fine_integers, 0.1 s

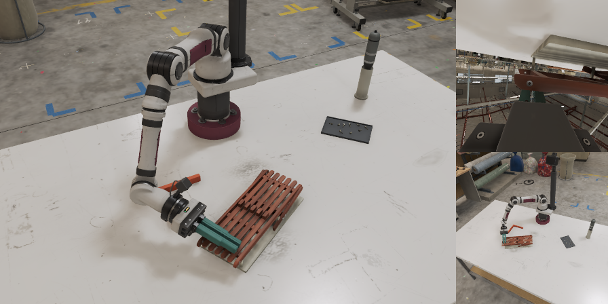R 512 -193 65, 81 55 -22, -57 82 -5, 6. Camera 1057 -483 827, -69 35 -63, 45 89 0
51156,-19345,6470,-5708,17169,3898,599

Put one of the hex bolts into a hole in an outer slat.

51148,-19403,6423,-5698,17170,3871,0
